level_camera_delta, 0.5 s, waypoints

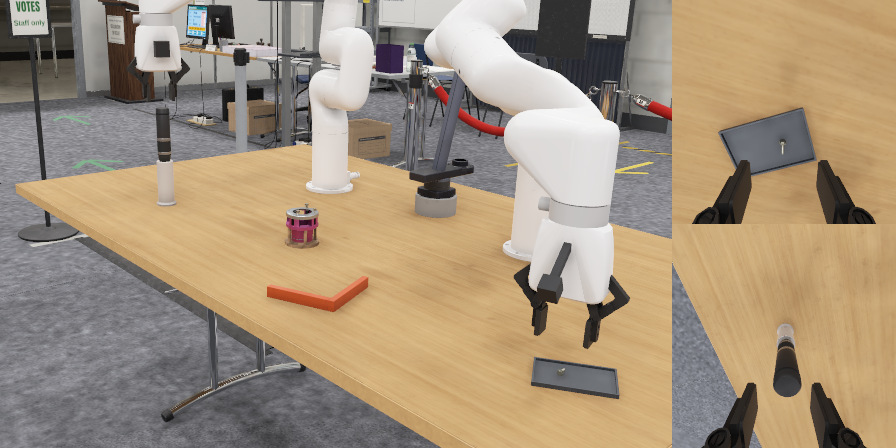R -411 235 1817, 0 100 -1, 91 0 41, 50. L 323 431 962, -1 100 0, -84 0 55, 60. Camera 510, 1 29 96, 100 -2 0

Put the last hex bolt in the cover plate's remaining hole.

R500500500 L507527509500499500464
